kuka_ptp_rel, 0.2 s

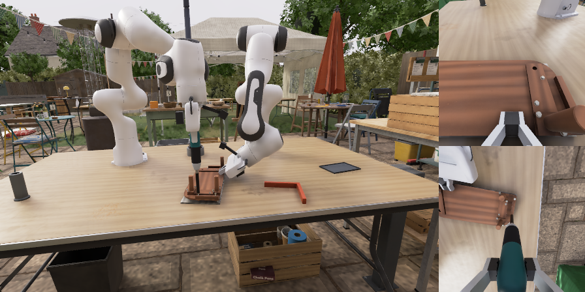R joints 25 20 9 107 -3 53 -51, 591 -17 231, 0 1 -100, 100 -7 0, 31. L joints 11 28 9 142 88 54 13, 395 94 34, -21 -83 -52, -97 24 -1, 0. Camera 1301 -38 380, -96 13 -25, 14 99 -3

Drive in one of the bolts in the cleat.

R: PTP_REL {A1 0.02, A2 0.30, A3 -0.01, A4 -0.64, A5 -0.04, A6 0.34, A7 0.01}
R: GRIP(21.6)
L: GRIP(0.1)
